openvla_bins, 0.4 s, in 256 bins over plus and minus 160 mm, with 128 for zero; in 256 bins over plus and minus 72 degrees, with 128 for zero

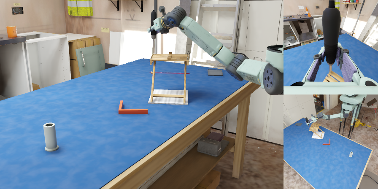R 60 -339 1633, -40 5 92, 90 -15 40, 28. Base. Camera 529, -1 -95 -32

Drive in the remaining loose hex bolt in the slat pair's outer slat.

128 129 128 128 128 128 1 128 128 128
